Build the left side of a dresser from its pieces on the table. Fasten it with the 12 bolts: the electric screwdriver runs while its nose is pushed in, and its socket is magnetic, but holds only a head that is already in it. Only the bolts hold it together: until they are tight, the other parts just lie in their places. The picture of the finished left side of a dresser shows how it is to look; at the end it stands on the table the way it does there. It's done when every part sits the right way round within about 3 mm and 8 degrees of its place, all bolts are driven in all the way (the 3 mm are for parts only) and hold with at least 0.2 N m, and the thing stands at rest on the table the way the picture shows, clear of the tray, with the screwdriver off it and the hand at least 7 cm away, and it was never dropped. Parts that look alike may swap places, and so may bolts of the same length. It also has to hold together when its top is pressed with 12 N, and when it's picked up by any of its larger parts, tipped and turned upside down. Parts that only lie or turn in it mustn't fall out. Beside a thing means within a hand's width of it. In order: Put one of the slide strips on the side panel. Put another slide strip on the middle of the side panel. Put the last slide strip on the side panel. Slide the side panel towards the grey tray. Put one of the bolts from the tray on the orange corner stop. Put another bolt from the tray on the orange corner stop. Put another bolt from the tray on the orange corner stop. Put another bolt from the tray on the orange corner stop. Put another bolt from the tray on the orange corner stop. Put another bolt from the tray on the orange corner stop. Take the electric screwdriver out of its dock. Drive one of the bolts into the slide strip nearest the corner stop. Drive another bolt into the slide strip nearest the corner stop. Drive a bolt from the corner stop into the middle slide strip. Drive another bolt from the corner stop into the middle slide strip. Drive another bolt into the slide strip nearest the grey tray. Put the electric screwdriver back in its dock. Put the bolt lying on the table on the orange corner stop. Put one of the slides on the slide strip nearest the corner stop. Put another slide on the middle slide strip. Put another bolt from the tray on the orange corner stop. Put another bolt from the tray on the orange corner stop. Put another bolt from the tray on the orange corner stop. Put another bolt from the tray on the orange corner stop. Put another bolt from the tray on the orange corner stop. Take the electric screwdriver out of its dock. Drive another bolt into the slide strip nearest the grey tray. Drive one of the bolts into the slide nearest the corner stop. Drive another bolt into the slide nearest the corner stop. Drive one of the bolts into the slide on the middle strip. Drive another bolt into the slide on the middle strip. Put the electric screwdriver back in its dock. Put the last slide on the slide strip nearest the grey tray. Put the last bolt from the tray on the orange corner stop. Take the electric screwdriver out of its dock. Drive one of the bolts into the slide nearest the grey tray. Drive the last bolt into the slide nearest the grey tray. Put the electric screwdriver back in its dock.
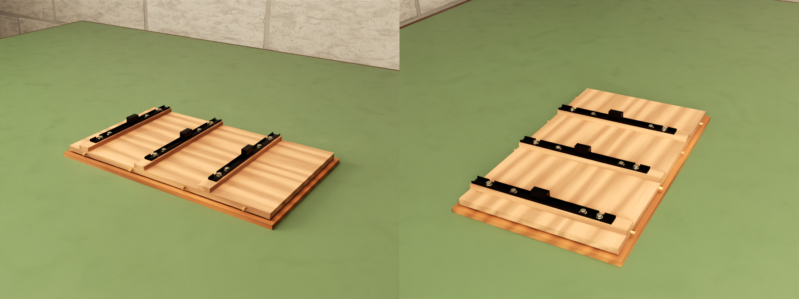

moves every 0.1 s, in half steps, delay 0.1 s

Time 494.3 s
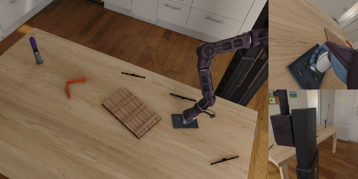C552 R597802425500600501406500465000t515534590i516544591m505538553r491536547l482535543e609712482

R502490500
R502478500
R500462500
R500448500
R500444502
R502448502
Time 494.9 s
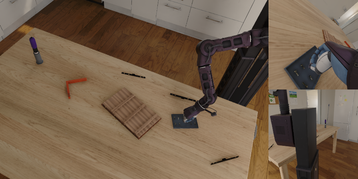C552 R597796425500600501406500465000t515534590i516544591m505538553r491536547l482535543e608708484

R502456500
R504466500
R502478500
hold
hold
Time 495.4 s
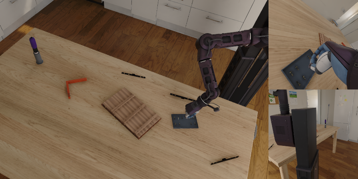C552 R597786425500600501406500465000t515534590i516544591m505538553r491536547l482535543e607704489

hold
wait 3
B497495500
B489483500
B480469500
B474460500
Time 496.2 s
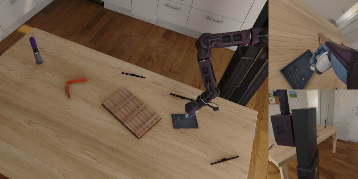C552 R595786426499600501406500465000t515534590i516544591m505538553r491536547l482535543e605704490

B472458500
B476464500
B484475499
B493488500
B498496500
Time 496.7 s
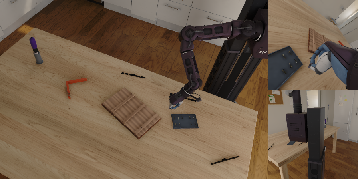C552 R575786440500600501406500465000t515534590i516544591m505538553r491536547l482535543e586704503

Rt500503499 B499495500
B498490500
B497485500
B495481500
B494477500
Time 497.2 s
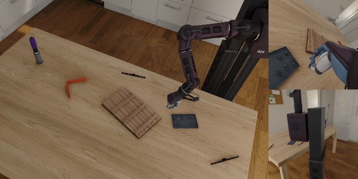C552 R571786441500600501406500465000t515534590i516544591m505538553r491536547l482535543e582704504

B493473500
B493469500
B491464501
B490461501
B490458500
